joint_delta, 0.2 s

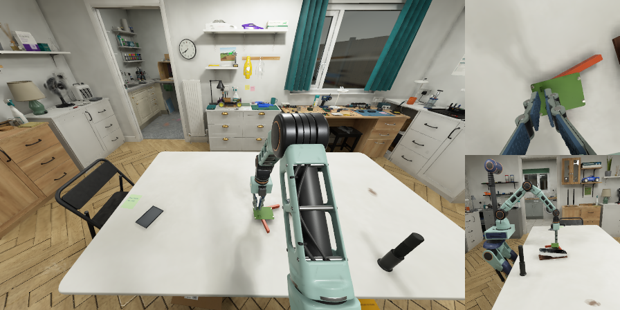R joints -2 43 -1 98 2 40 -2, 549 12 59, 0 1 -100, 2 -100 -1, 12. Torso joints 329. Base. Head 1 33. Camera 9 136 726, 84 1 -54, 1 -100 0

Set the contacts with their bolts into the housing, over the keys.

R500512501497500490500499 B500500500 E500500
